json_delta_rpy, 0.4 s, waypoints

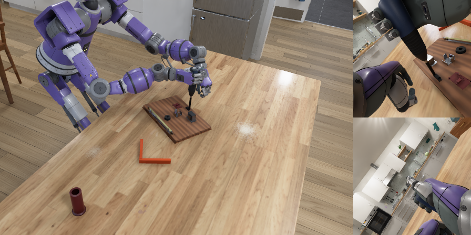R 693 54 994, 66 75 7, 75 -66 2, 0, tips 66 95 80, 22 46 82, 5 43 80, -11 40 78. L 682 84 832, 0 0 -100, -76 65 0, 1, tips 17 -35 106, 18 -59 108, 7 -43 74, -10 -40 66. Base. Camera 1054 -1205 1717, -28 74 -62, 91 41 8

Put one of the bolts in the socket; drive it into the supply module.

{"right": {"position": {"x": -1.1, "y": -2.0, "z": 1.0}, "rotation": {"roll": 0.0, "pitch": -0.1, "yaw": 0.0}, "thumb": {"thumb_x": -1.4, "thumb_y": 0.6, "thumb_z": 0.1}, "index": {"index_x": -0.2, "index_y": 0.6, "index_z": -4.3}, "middle": {"middle_x": 0.3, "middle_y": 0.7, "middle_z": -4.6}, "ring": {"ring_x": -0.1, "ring_y": 0.0, "ring_z": -3.6}}, "left": {"position": {"x": 0.1, "y": 0.0, "z": 0.0}, "thumb": {"thumb_x": -0.1, "thumb_y": -0.1, "thumb_z": 0.0}, "index": {"index_x": 0.0, "index_y": 0.1, "index_z": -0.1}, "middle": {"middle_x": -0.8, "middle_y": -0.3, "middle_z": -0.1}, "ring": {"ring_x": 0.0, "ring_y": 0.0, "ring_z": 0.1}}, "base": {"forward": -0.1, "left": -0.1, "turn_left": 0.0}}
